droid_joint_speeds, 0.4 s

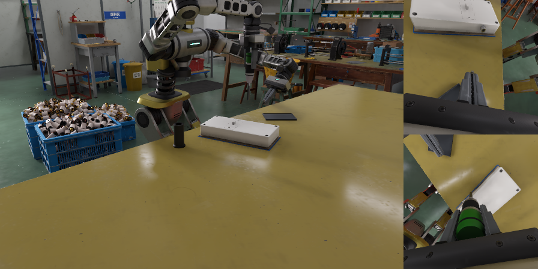R joints 127 20 -110 94 -56 83 6, 417 -49 279, 1 1 -100, 87 -50 0, 36. L joints 59 47 -65 89 -65 78 -71, 430 123 93, -25 -68 -69, -96 27 8, 2. Torso joints 350. Base. Camera 976 -1280 490, -51 78 -36, 84 54 0

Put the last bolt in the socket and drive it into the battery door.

[-0.04, -0.30, 0.02, -0.21, 0.05, -0.04, 0.08, 0.76, -0.65, -0.18, 0.32, 0.13, 0.48, -0.75, -0.39, 1.00, 0.001, 0.000, 0.000, 0.000]
